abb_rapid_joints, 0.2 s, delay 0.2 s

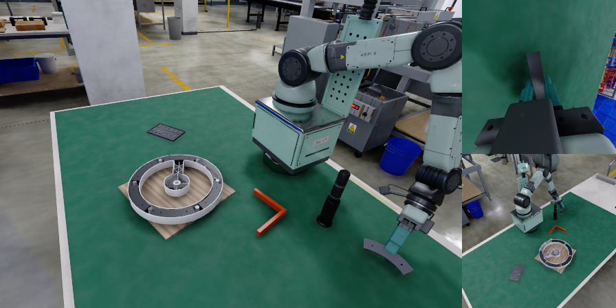R joints -103 63 -4 99 -68 39 61, 48 473 44, 61 15 -78, 75 18 63, 23. Camera 659 572 616, -45 -68 -58, -85 52 6
MoveAbsJ [-103.5,62.9,-3.7,99.2,-68.0,39.1,60.6], vmax, fine, tool0;
g_MoveTo 23.0;

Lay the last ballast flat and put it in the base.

MoveAbsJ [-104.5,65.5,-1.8,97.9,-72.6,45.9,66.1], vmax, fine, tool0;
g_MoveTo 0.0;
